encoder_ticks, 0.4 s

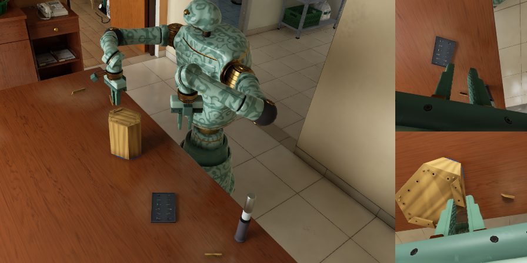R joints 102 21 -82 91 -130 121 26, 508 -65 243, 0 0 -100, 5 -100 0, 18. L joints 116 66 -80 111 -130 142 -126, 429 333 342, 0 0 -100, -87 49 0, 24. Torso joints 278. Base. Camera 1064 1143 1133, -51 -59 -62, -80 60 9
3203,2284,1112,3081,569,3428,2342,18,3369,2795,1134,3308,571,3662,611,24,278,0,0,2048

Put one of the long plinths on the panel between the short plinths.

3221,2446,1101,3207,600,3431,2145,18,3369,2795,1133,3308,570,3662,611,24,278,0,0,2048
